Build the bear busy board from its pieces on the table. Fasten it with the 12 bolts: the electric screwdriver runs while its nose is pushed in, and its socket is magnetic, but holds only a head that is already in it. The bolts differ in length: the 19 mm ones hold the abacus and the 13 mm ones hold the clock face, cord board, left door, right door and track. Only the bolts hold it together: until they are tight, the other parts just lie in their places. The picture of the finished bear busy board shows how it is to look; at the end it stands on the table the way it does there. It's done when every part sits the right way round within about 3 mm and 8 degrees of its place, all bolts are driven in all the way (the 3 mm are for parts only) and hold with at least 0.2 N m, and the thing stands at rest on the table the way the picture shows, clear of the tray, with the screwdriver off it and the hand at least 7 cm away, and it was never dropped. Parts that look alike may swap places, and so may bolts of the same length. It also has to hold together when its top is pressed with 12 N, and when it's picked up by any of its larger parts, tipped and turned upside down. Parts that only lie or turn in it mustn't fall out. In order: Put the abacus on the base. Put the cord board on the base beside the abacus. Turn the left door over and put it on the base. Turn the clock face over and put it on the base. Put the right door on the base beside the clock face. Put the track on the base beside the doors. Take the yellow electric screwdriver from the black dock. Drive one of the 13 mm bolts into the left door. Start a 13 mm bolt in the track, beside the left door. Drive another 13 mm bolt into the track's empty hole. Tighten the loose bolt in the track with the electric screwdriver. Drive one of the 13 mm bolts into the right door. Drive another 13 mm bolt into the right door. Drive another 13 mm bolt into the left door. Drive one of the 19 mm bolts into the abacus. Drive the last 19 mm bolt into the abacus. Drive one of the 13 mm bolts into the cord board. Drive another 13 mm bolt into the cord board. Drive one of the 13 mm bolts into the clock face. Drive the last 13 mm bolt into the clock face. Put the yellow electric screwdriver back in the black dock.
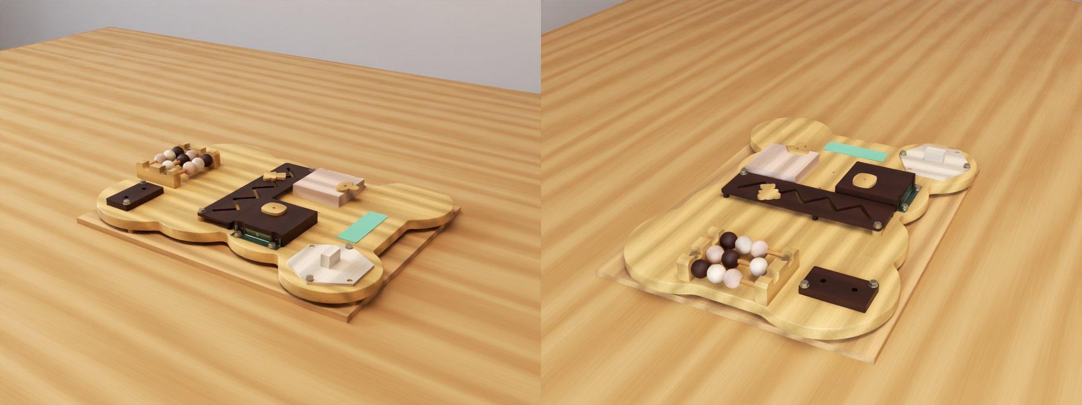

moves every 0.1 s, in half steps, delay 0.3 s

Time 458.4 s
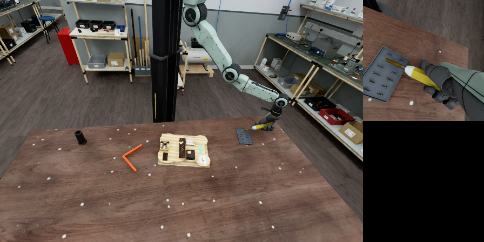C542 R659700439491577436523564574000t579615595i528542587m507539570r485537560e589618492

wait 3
R498492501
R496476502
R490464499500502500500
R474466494498504496500
R458474494498506492500
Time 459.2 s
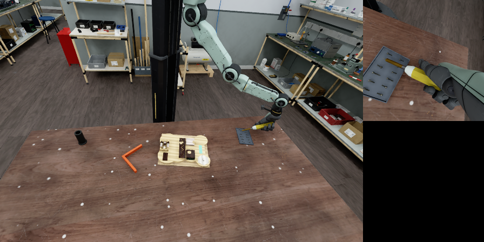C542 R659699439491577436523564574000t579615595i528542587m507539570r485537560e588619493

R452476492498506492500
R444474490496506493500
R435472490495508491500
R428470489494508489500
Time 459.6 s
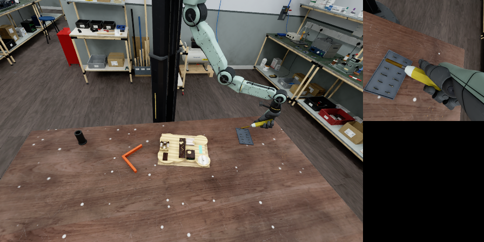C542 R652692439493576436528563572000t579615595i528542587m507539570r485537560e577629496

R422466486494510489500
R414464485495512487500
R411462483494510485500
R409460479492510486500
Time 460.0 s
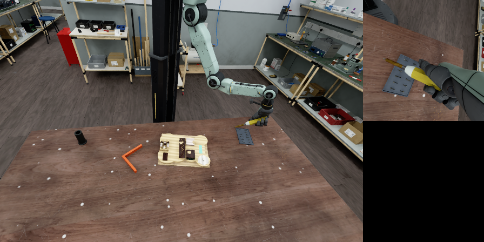C542 R638685436496574433537563568000t579615595i528542587m507539570r485537560e562639500

R407458480493512488500
R405460481495512487500
R405460481494512485500
R404460480492512486500
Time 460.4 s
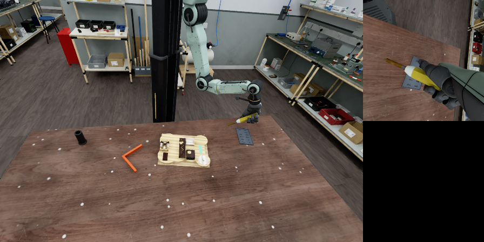C542 R618676432500571430550561562000t579615595i528542587m507539570r485537560e546647506

R405462481492512486500
R405462481494512485500
R404462480494512485500
R404466480493512483500
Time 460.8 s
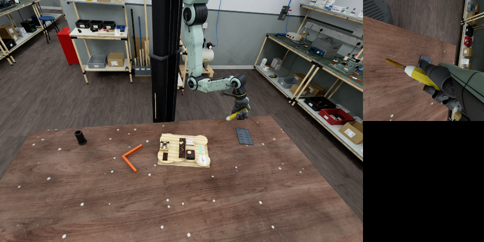C542 R596667428503567426562557554000t579615595i528542587m507539570r485537560e533650513

R408476478492512482500
R414486477491512480500
R419494478490510478500
R422498479490508478500
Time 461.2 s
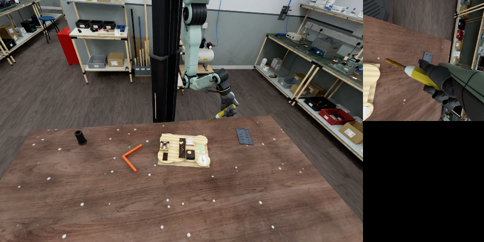C542 R575659424506563422574549546000t579615595i528542587m507539570r485537560e524652520

R424502478492508477500
R423504476492508477500
R422502474490508478500
R420502475491510475500
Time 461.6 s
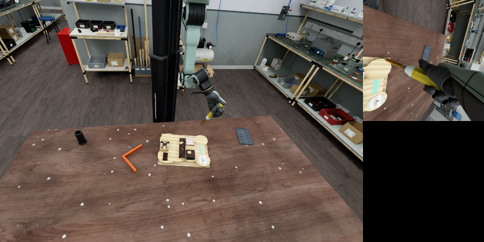C542 R557658419512556418585538538000t579615595i528542587m507539570r485537560e521652528

R417504477490510474500
R419506478491508475500
R438514482492508482500
R460524490496506489500
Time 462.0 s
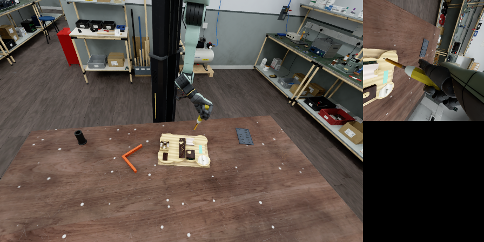C542 R540658414517546413593522530000t579615595i528542587m507539570r485537560e522652529

R482530496
R497528499
R503516501
R501504502
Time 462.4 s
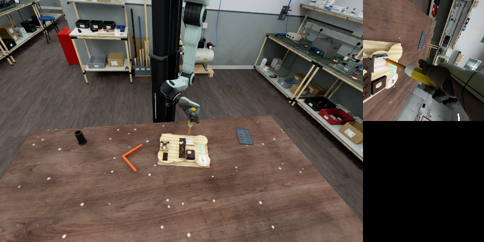C542 R528662410519539410596511525000t579615595i528542587m507539569r485537560e521652528

hold
hold
hold
hold
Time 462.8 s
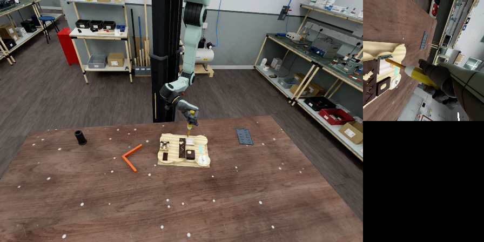C542 R528665410519539410596511525000t579615595i528542587m507539569r485537560e522652529

hold
hold
hold
hold
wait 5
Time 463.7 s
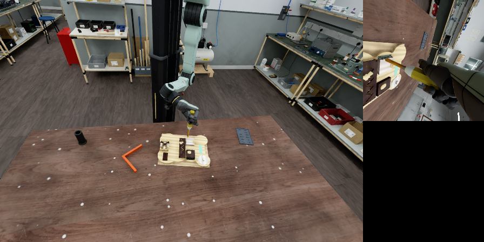C542 R528665410519539410596511525000t579615595i528542587m507539569r485537560e522652529

R500502500502500499500
R500510500
R498514501
R499510503
R500506500
R500504500
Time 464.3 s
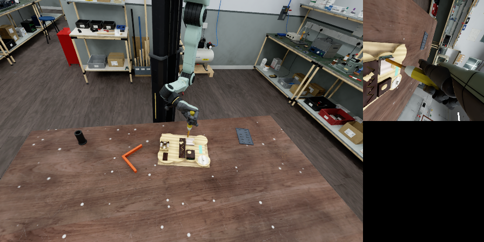C542 R528667410519539410596511525000t579615595i528542587m507539569r485537560e522652529

R499502498
hold
R498502501
R497502504
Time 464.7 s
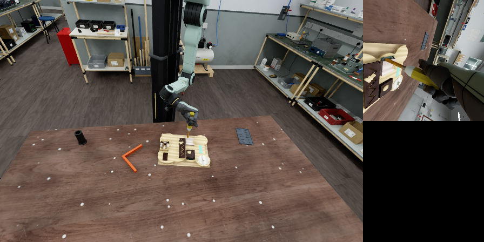C542 R528668410519540410596511525000t579615595i528542587m507539569r485537560e522652529

R496502505
hold
hold
hold
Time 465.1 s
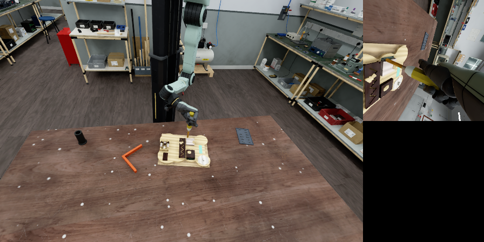C542 R527668411519540410596510525000t579615595i528542587m507539569r485537560e522652529

hold
R501502502
R503504501
hold
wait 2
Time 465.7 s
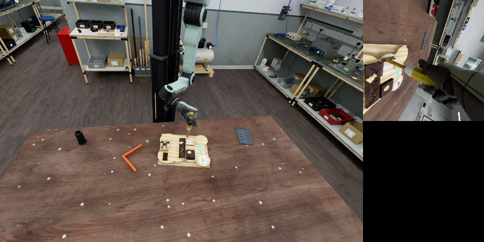C542 R527668411519540410596510525000t579615595i528542587m507539569r485537560e522652530

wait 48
R500500500
hold
R500500500
hold
hold
R499500498
hold
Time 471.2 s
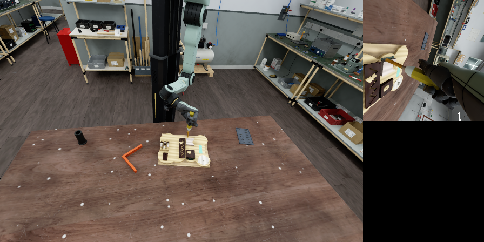C542 R527668410519540410596511525000t579615595i528542587m507539569r485537560e522652529

R498498496
hold
R499500498
hold
R500500504
hold
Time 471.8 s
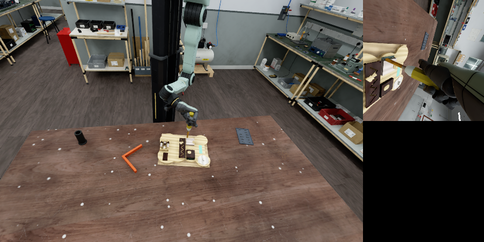C542 R527668410519540410596511525000t579615595i528542587m507539569r485537560e521652529

R500502504
hold
hold
R501502502i500500497
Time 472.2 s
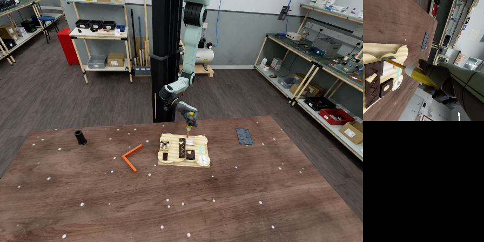C542 R527668410519540410596511525000t579615595i528542587m507539569r485537560e522652529

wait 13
R500502500
R501502497
hold
hold
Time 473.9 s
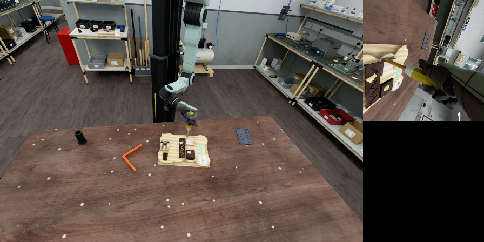C542 R527668411519540410596511525000t579615595i528542587m507539569r485537560e522652530

hold
R504500498
hold
R504502498
R504500498
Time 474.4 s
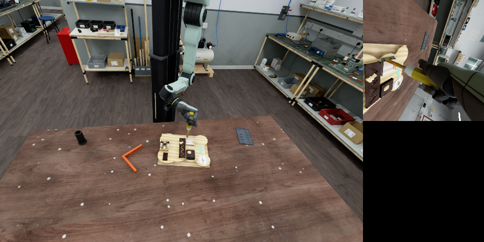C542 R527668410519540410596511525000t579615595i528542587m507539569r485537560e522652529

R504500498i501500497
R502500499
R499500503
R496500505
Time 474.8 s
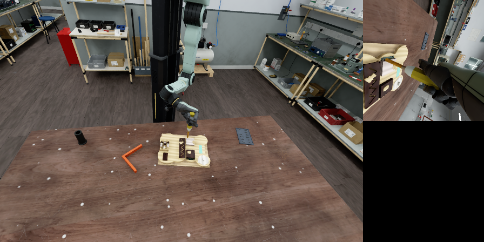C542 R528668410519540410596511525000t580615595i528541587m507539569r485537560e522652529

R496500505
hold
hold
hold
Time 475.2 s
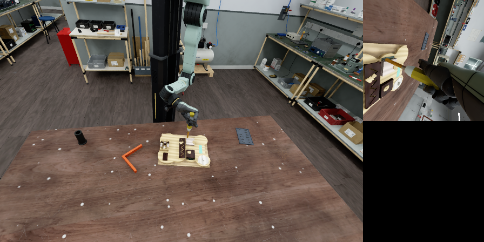C542 R527668411519539410596511525000t580615595i528541587m507539569r485537560e522652530

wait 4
R500502500
R501504502
R499504503
R499504503
R500504500
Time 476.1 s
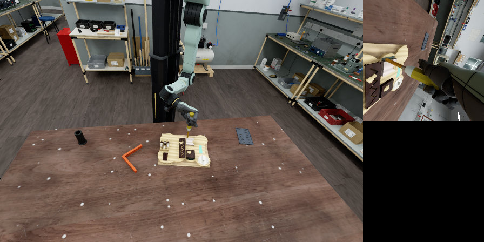C542 R527669410519539410596511525000t580615595i528541587m507539569r485537560e522652530

R502504499
R501506497
R501510497
R501512497
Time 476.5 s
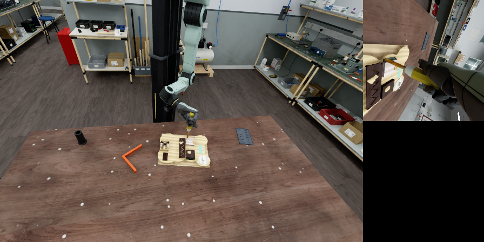C542 R527670410519539410596511525000t580615595i528541587m507539569r485537560e522652530

R501510497
hold
R500508500
hold
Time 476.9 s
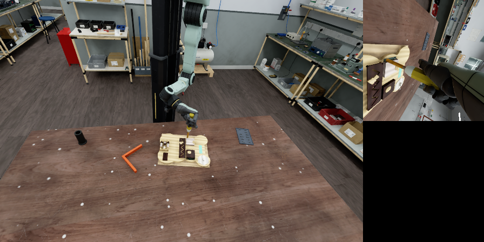C542 R527671410519540410596511525000t580615595i528541586m507539569r485537560e522652529

hold
hold
hold
hold
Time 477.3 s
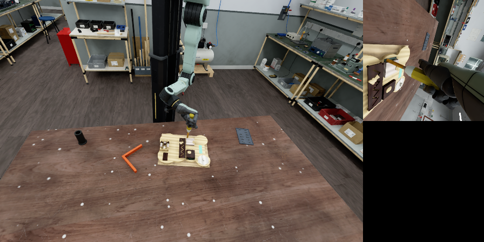C542 R527671410519541411596511525000t579615595i528541586m507539569r485537560e521652529

hold
R500508500
hold
hold
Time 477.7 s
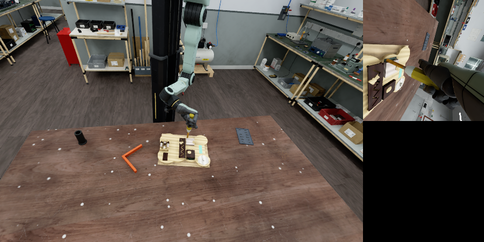C542 R527671410519541411596511525000t579615595i528541586m507539569r485537560e521652529

hold
hold
hold
hold
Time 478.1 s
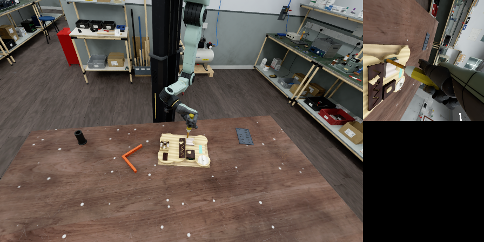C542 R527671410519541411596510525000t579615595i528541586m507539569r485537560e521652529

hold
R501508502
hold
hold
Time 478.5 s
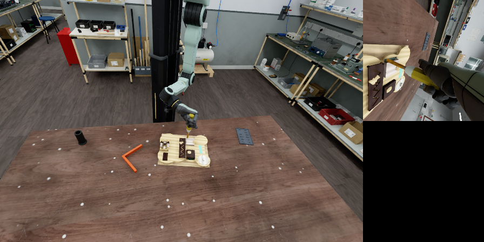C542 R527671410519541411596510525000t579615595i528541586m507539569r485537560e521652529

R500508500
hold
hold
hold
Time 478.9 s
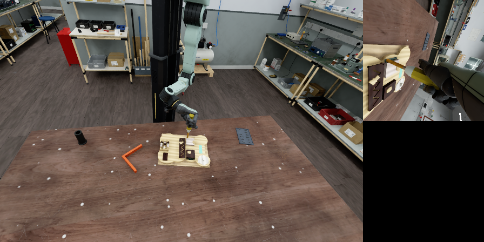C542 R527671410519541411596511525000t579615595i528541586m507539569r485537559e522652529

R500508500
hold
hold
hold
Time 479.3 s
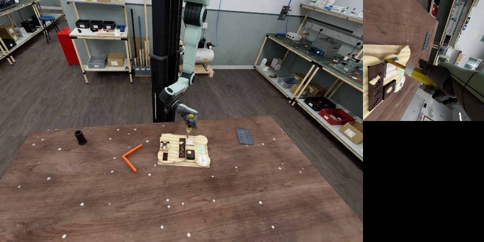C542 R527672410519541411596510525000t579615595i528541586m507539569r485537560e521652529

hold
hold
hold
R500508500
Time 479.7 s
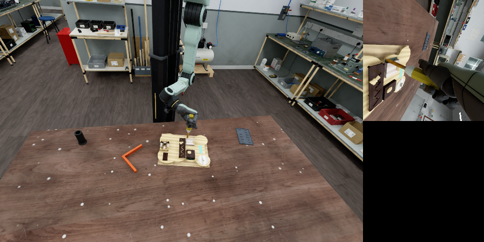C542 R527672410519541411596510525000t579615595i528541586m507539569r485537560e521652529

hold
hold
hold
R501508502
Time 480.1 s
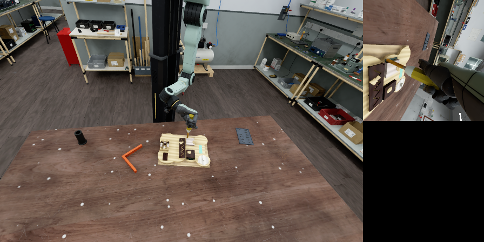C542 R527672410519541411596510525000t579615595i528541586m507539569r485537560e521652529

hold
hold
R502508499
hold
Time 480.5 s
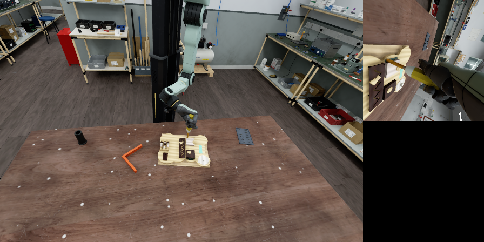C542 R527672410519541411596510525000t579615595i528541586m507539569r485537559e522652529

hold
hold
hold
hold
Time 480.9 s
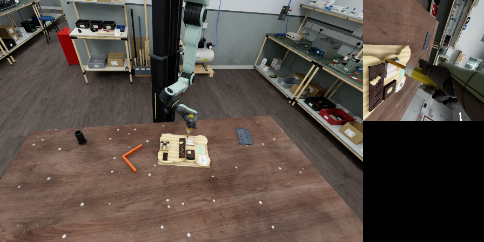C542 R527672410519541411596511525000t579615595i528541586m507539569r485537560e521652529

R500508500
hold
hold
hold
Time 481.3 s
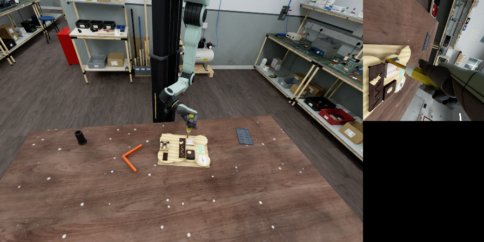C542 R527672410519541411596511525000t579615595i528541587m506539570r484537560e521652529

hold
hold
hold
hold
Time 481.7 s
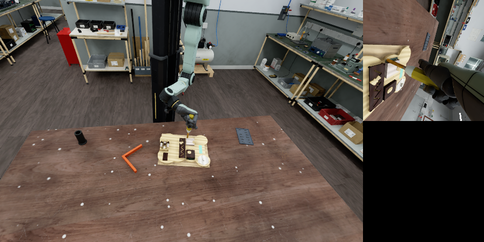C542 R527672410519541411596511525000t579615595i528541587m506539570r484537560e522652529

hold
hold
hold
R501504502497498499500
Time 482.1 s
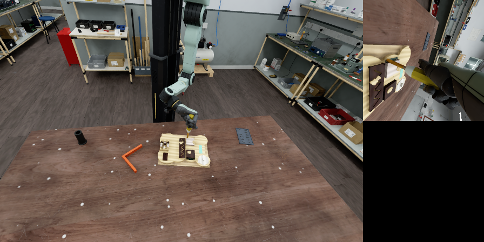C542 R527672410519541411596511525000t579615595i528541587m506539570r484537560e521652529

R504500503497492499500
R505498504498490501500
R503498505498488501500
R502498504
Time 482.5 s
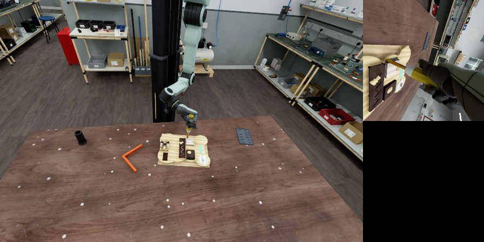C542 R528672410520541411596510526000t579615595i528541587m506539570r484537560e521652528

R499500503499502498500
hold
R500498500500502500500
R500496500
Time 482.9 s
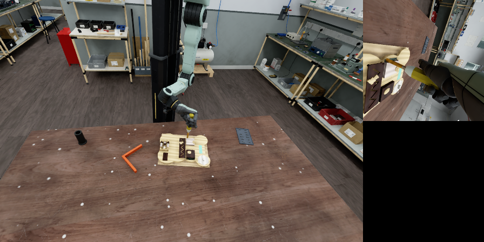C542 R528671410525540412594511532000t579615595i529541587m506539570r484537560e521652527

R501494502
R499492503
hold
hold
